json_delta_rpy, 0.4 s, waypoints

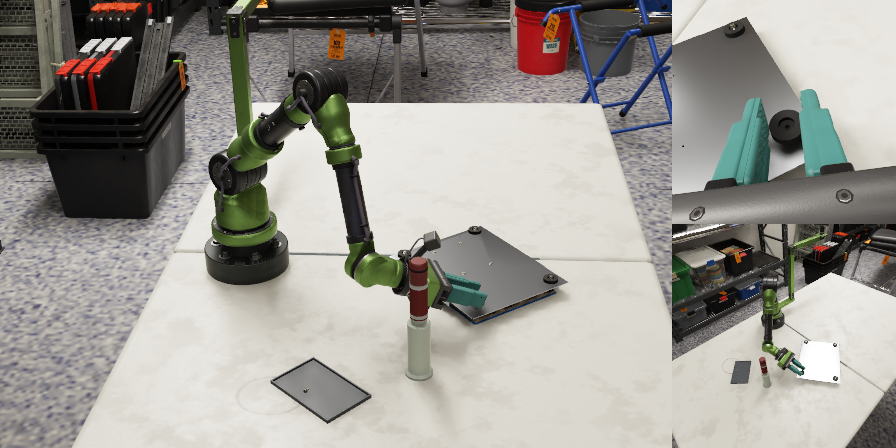R 457 -187 59, 87 28 -41, 31 -95 0, 26. Camera 422 -1718 1019, -12 87 -47, 99 11 -4

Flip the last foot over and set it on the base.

{"arm": {"position": {"x": -0.4, "y": 0.2, "z": -9.6}, "rotation": {"roll": 0.0, "pitch": 0.1, "yaw": 0.0}, "grip": 0.24}}
